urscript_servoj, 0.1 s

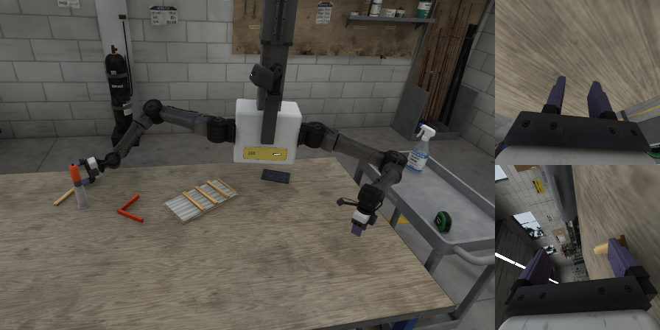R joints 86 122 -119 91 -34 -33 46, 167 -884 71, 51 -84 -18, -9 15 -98, 93. L joints 71 68 -72 112 83 -93 90, 466 369 74, 0 0 -100, -73 68 0, 39. Torso joints 181. Base. Camera 1412 -166 969, -84 5 -54, 2 100 6
servoj([1.4977, 2.1316, -2.0773, 1.5912, -0.5915, -0.5798, 0.8042]) # right
rq_move(3) # right
servoj([1.2422, 1.1791, -1.2545, 1.9519, 1.4572, -1.6272, 1.5686]) # left
rq_move(149) # left
set_torso([0.181])
set_base([0.000, 0.000, 0.0000])

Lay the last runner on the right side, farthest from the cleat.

servoj([1.4737, 2.1892, -2.0792, 1.6735, -0.5926, -0.6009, 0.7904]) # right
rq_move(0) # right
servoj([1.2427, 1.1826, -1.2541, 1.9520, 1.4588, -1.6287, 1.5654]) # left
